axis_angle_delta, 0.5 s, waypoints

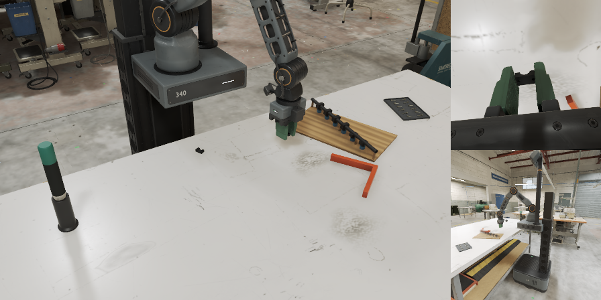R 454 157 66, 0 0 -100, -16 99 0, 23. Base. Camera 1289 -524 732, -72 41 -57, 50 87 -1

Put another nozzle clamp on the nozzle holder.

position: 5.6 15.1 0.2; rotation: 0.02 0.01 -1.00 13.0; gripper: 0.0
base: 0.0 0.0 0.0
